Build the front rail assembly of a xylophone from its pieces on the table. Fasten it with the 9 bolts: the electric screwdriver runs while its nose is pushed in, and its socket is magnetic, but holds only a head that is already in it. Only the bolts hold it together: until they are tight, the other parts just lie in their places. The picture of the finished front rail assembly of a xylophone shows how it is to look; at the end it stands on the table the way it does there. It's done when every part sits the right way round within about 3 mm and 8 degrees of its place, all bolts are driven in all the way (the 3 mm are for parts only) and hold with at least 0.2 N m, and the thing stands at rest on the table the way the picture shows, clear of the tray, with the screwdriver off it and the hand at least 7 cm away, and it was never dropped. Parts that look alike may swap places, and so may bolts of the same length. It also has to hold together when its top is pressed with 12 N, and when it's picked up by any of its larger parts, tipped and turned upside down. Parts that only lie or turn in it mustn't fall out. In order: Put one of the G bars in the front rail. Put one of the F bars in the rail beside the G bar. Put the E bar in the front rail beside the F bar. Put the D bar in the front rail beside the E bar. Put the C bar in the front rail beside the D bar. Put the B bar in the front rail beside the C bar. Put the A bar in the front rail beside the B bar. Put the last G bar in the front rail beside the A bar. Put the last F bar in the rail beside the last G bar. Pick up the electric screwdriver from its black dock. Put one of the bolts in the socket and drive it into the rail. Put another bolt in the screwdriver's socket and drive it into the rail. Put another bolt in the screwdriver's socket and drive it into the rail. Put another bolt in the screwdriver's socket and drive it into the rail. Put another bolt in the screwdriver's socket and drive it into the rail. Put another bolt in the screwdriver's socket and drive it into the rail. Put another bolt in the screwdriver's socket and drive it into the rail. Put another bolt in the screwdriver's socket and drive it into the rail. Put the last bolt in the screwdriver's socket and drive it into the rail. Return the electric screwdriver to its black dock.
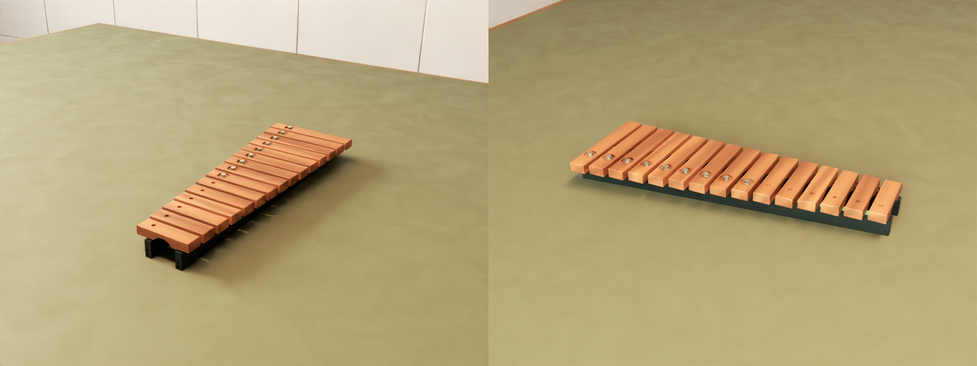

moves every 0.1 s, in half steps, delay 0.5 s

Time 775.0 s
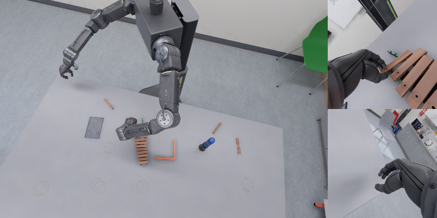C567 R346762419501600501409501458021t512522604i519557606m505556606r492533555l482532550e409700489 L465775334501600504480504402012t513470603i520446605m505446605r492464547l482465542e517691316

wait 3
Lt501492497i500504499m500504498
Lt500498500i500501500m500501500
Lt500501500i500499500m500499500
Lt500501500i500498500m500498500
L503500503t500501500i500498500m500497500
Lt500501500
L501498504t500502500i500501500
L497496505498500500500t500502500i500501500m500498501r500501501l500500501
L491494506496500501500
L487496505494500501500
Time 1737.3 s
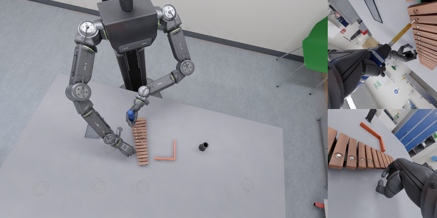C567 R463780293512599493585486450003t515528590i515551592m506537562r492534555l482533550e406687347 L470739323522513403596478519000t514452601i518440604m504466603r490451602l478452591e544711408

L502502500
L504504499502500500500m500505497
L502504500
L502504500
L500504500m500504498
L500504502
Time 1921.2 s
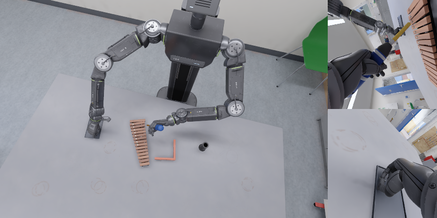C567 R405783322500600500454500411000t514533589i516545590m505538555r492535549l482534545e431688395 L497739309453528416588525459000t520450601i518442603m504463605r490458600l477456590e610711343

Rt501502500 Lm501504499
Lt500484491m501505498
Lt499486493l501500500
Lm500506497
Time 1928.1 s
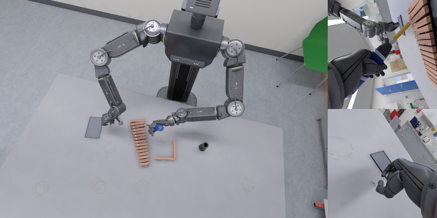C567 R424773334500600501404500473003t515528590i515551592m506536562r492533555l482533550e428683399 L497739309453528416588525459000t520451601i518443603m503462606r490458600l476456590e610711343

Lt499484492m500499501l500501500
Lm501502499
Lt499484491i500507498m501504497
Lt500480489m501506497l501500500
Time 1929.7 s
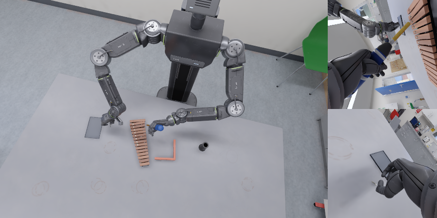C567 R424773334500600501404500473003t515528590i515551592m506536562r492533555l482533550e428683399 L497739309453528416588525459000t520451601i518442603m504463605r490458600l476456591e610711343

hold
Lt500485492m500504498l501500500
Lt500483491m501500501
hold
Ll501501499
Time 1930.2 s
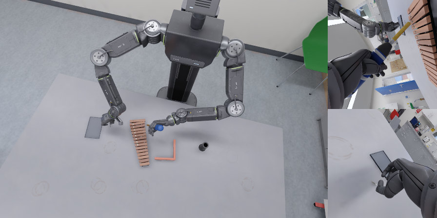C567 R424773334500600501404500473003t515528590i515551592m506536562r492533555l482533550e428683399 L497739309453528416588525459000t520451601i518443603m504463605r490458600l476456591e610711343

Li499507499m501506497
Lm501508495
Ll500501500
Lm501506497
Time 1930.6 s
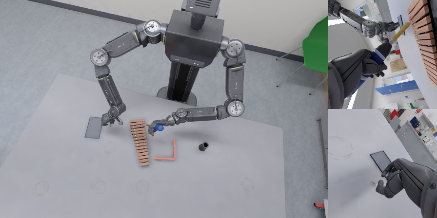C567 R424773334500600501404500473003t515528590i515551592m506536562r492533555l482533550e428683399 L497739309453528416588525459000t520452602i518443602m503463605r490458600l476455591e610711343

Lm501500501l499501500
R505492503500496500500 L502496510500502500500i500508498l499500500
R507478504500488500500 L503496526500510500500m501503498
R512460507498478500500 L500496549498520499500i500507499m501507496l500499500
R518442512498468500500 L500494574495530497500m501508495
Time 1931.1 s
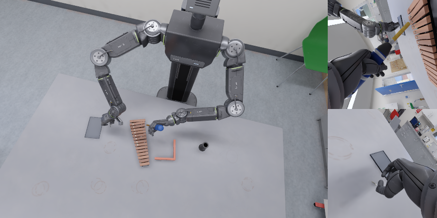C567 R424773334500600501404500473003t515528590i515551592m506536562r492533555l482533550e428683399 L497739309453528416588525459000t519452602i517443603m503464604r490458600l477456590e610711343

R520432515500462500500 L499494591493538498500m500508496l501500500
R522430515500460500500e479460549 L499494599489542497500m500506497l501501500
R524432514500458500500 L495494602484542496500i501508498m500499501e511506510
R522434515500458500500 L494494597478540495500m500500501
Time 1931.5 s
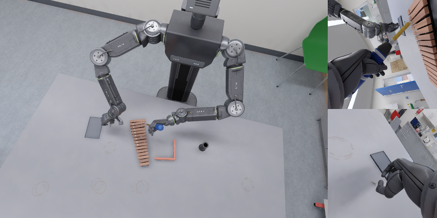C567 R425772334500600501404500471003t515528590i515551592m506536562r492533555l482533550e427683399 L497739311452528417587525458000t519452602i517443603m504461606r490458600l475456590e610711343

R523440517500458498500 L495494592476538496500m500503499
R520444515500458498500 L495494586472536497500i500507499
R520448515500458500500 L499494583470534497500m501506497
R520454515500458500500 L498496579467532500500m501504498
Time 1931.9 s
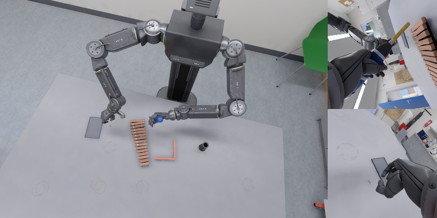C567 R427761336500600501412500452003t515528590i515551592m506536562r492533555l482533550e423677407 L496739325437525427577521440000t519452602i517443603m504465604r490458600l476455590e614713345

R522460515500458500500 L497498575468530502500e503552553
R522466515500458500500 L498498571466528503500m501503499
R522470515500458500500 L498498565464526505500t501482490
R520476515500458500500 L498496558463526508500m501504498
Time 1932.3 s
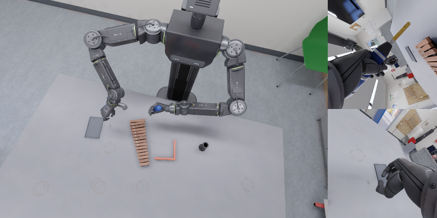C567 R431751339500600500427500431003t515528590i515551592m506536562r492533555l482533550e421672417 L494738341422518440562510422000t519452602i518443603m503462605r490458600l476456590e615714347

R520482513500458498500 L498496556463524509500m501505497
R522488515500458498500 L497496554463522509500t500484491m501506496
R522496515500458500500 L497498554463522509500m500507496
R522502515500458500500 L499498554464522511500t499485492m500508496
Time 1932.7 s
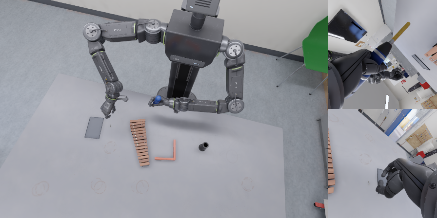C567 R434744341500600500447500415003t515528590i515551592m506536562r492533555l482533550e420670425 L493737355412506453547493412000t519452602i518443603m503463605r490458600l476456590e615721353

R522508515500458500500 L499498552464522511500i500508498
R522514515500458500500 L498498550462520514500m500503499
R522522515500458500500 L497498546463518516500m500499501
R522528515500458500500 L499498544463518518500
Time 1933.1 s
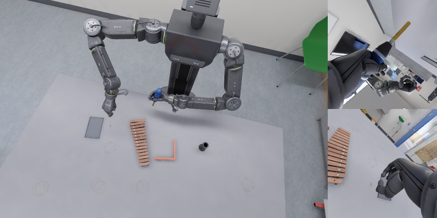C567 R438741343500600500470500405003t515528590i515551592m506536562r492533555l482533550e420669432 L492736365406492466535475410000t520451601i518442603m505463604r490458600l476456590e615726360

R522532515500458498500 L498498542463518518500m500503499
R524538514500458498500 L498500540463518518500
R522544515500458500500e498500476 L498500540464518520500t500484491
R524550514500458500500 L498498540466516521500m501503499
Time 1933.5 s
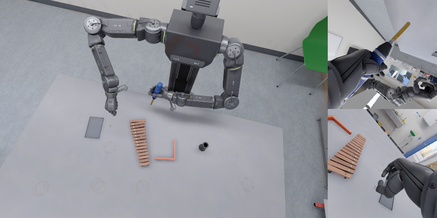C567 R441741345500600500492500400003t515528590i515551592m506536562r492533555l482533550e420669435 L491736373404481480527459413000t520451602i518443603m504465603r490458600l476456590e613729363

R522554515500458500500 L498496540466516521500m501502499
R522560515500458500500 L497498538464516522500t499485492
R520562515500458500500 L497500536464516522500m501504497
R522564513500458500500 L496500534465516524500m501505497
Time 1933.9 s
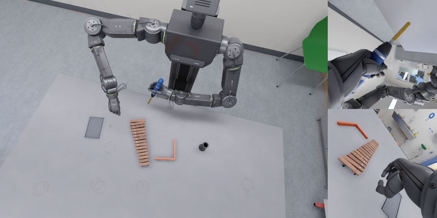C567 R445748348500600500520500402003t515528590i515551592m506536562r492533555l482533550e420669434 L491736382406466498523441422000t520452602i518443603m503463605r490458600l476456590e612731367

R521560511498460500500 L496498534467514523500
R521554509498466500500 L498496532471512522500
R517540508498474500500 L498496525477510516500m500505497
R510524508500484500500 L500496516486506510500m500506497
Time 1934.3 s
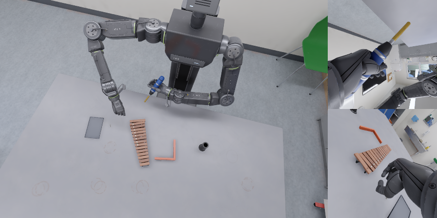C567 R448756350500600501541501409003t515528590i515551592m506536562r492533555l482533550e420670428 L490735389411457513524431432000t520450601i518442603m503462605r490458600l476456590e609733370

Lm500505498
Lm500502500
Lm500500501
hold
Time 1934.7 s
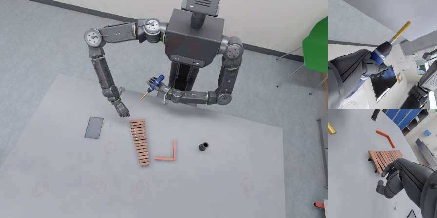C567 R452768352500600500564500423003t515528590i515551592m506536562r492533555l482533550e420675422 L489735396420448532530421447000t520451601i518443603m504463604r490458600l476456590e607735373

Lm501503498
hold
Lm501505497
Lm500505497
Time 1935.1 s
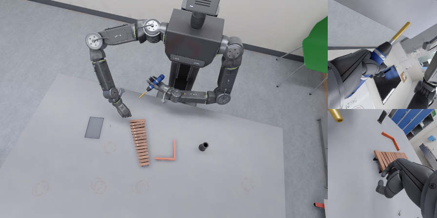C567 R453771353501600501569500428003t515528590i515551592m506536562r492533555l482533550e421677421 L489735398424447537532419451000t520451601i518442603m503464604r490458600l476456590e606735374

Lm500505498
hold
Lm500501501 B498495505
Lm500503499 B496487513
R500498502 Lm500504498 B494478521
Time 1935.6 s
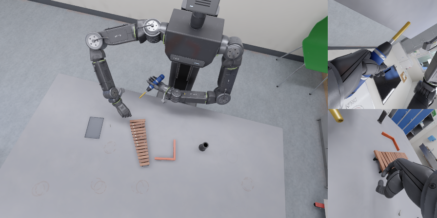C567 R453771353501600501569500428003t515528590i515551592m506536562r492533555l482533550e421677421 L489735398424447537532419451000t520451601i518442603m504463604r490458600l476456590e606735374

B491469528
Lm501503498 B489461536
Lm501502499 B488455543
B486449549
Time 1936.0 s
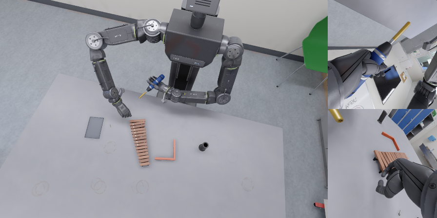C567 R453771353500600501569500428003t515528590i515551592m506536562r492533555l482533550e420677420 L489735398424447536533419451000t520451601i518442603m504463605r490458600l476456590e605735374

Lm500504499 B485444553
Lm500505498l501500500 B484440557
B484438559
Lm501502499 B484437560
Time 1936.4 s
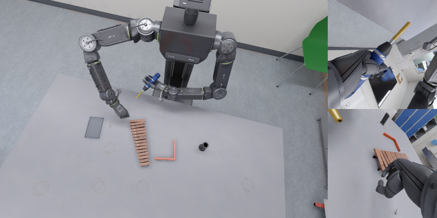C567 R448771351500600501575500434003t515528590i515551592m506536562r492533555l482533550e411677416 L481735399421447530537419454000t520451601i518442603m503463604r490458600l476456590e599735385

Lm501501500l500501500 B484437560
B484438558
Lm501503498 B485441555
Lm501506497l501500500 B486445552
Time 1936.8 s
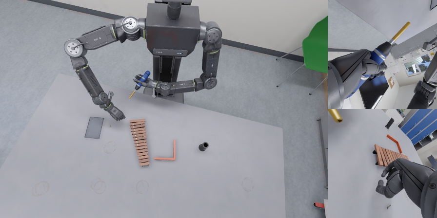C567 R441771347500600501584500446003t515528590i515551592m506536562r492533555l482533550e393677405 L465735400417447518543419460000t520451601i518442603m502463605r490458600l476456590e584735404

B487451547
B488457541
Lm501503498l501501500 B490464534
B492472527
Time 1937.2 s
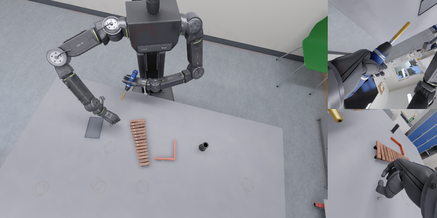C567 R432771341500600501593500462003t515528590i515551592m506536562r492533555l482533550e376677390 L448735397415447503550419468000t520451601i518442603m503462606r490458600l476456590e564735422

B494481518
Lm500505498 B497490509
hold
hold
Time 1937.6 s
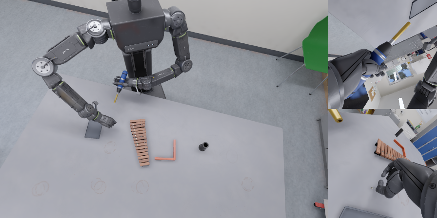C567 R427771335500600501597500476003t515528590i515551592m506536562r492533555l482533550e364677376 L434735393416447491554419476000t520451601i518442603m503463605r490458600l477455591e546735434

Lm501502499
Lm501501500l500501500
hold
Lm500504498
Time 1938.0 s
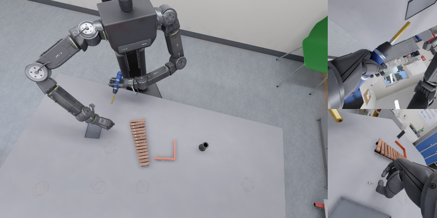C567 R425771333500600501598500481003t515528590i515551592m506536562r492533555l482533550e360677369 L428735390416447486555419479000t520451601i518442603m504463604r490458600l477455591e538735439

Lm501506497l501500500
Lm501505497
Lm501504498
Lm500507496l501501499
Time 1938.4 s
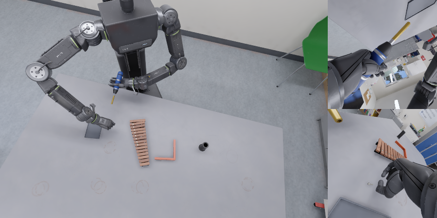C567 R425771333500600501598500481003t515528590i515551592m506536562r492533555l482533550e360677369 L429735390417447486555419479000t520451601i518442603m503463605r490458600l476456591e538735438

Lm500506497
Lm500504498
Lm500499501
Ll500501500
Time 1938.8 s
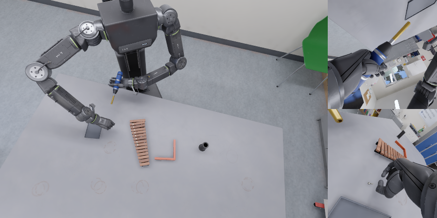C567 R425771333500600501598500481003t515528590i515551592m506536562r492533555l482533550e360677369 L429735390416447486555419479000t520451602i518443603m505463605r490458600l476455591e538735438

Lm501501500
Lm501504498
Lm501505498l501500500
Lm501506497
Lm501504498
